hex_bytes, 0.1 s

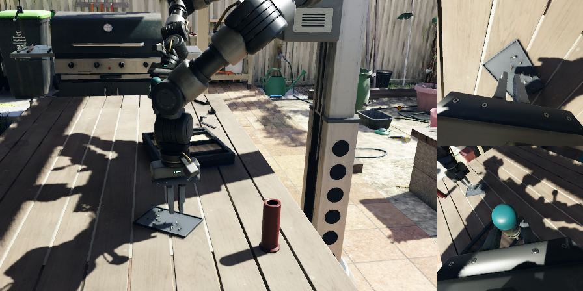R -202 323 1376, -26 64 -72, -94 0 34, 36. L -96 499 921, 0 100 0, -96 0 -29, 13. Base. Camera 543, 1 34 94, 100 -2 0

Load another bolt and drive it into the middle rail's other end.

800800800800800800FF0800800800800800800E10800800800
